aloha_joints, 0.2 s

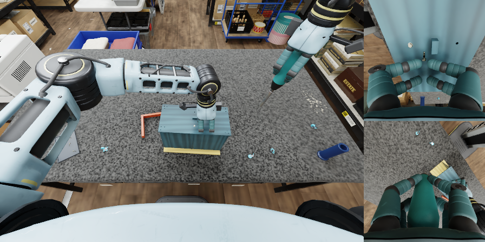R joints 105 61 -83 101 -79 108 87, 456 -291 1158, 0 -1 -100, -71 71 0, 8, tips 21 -11 129, 19 13 129, -19 7 128, -19 -8 128. L joints 88 3 -102 83 -88 69 74, 421 -100 940, -2 -15 -99, 99 -10 0, 7, tips 19 12 109, 19 -12 109, -19 -12 109, -19 12 109. Torso joints 752. Base. Head 0 58. Camera 123 -2 1437, 53 0 -85, 0 -100 0
[1.537, 0.052, -1.785, 1.453, -1.539, 1.204, 1.292, 0.07, 0.019, 0.012, 0.109, 0.019, -0.012, 0.109, -0.019, -0.012, 0.109, -0.019, 0.012, 0.109, 1.826, 1.062, -1.452, 1.766, -1.379, 1.885, 1.525, 0.07, 0.021, -0.011, 0.129, 0.019, 0.013, 0.129, -0.019, 0.007, 0.128, -0.019, -0.008, 0.128, 0.752, 0.000, 0.000, 0.000, 0.001, 1.013]

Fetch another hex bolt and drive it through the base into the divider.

[1.550, 0.053, -1.770, 1.462, -1.528, 1.213, 1.297, 0.08, 0.019, 0.013, 0.110, 0.019, -0.012, 0.110, -0.019, -0.012, 0.109, -0.019, 0.012, 0.109, 1.828, 1.062, -1.451, 1.765, -1.377, 1.887, 1.525, 0.00, 0.018, 0.010, 0.117, 0.019, -0.020, 0.107, -0.019, -0.021, 0.107, -0.019, 0.020, 0.108, 0.752, 0.000, 0.000, 0.000, 0.000, 1.013]
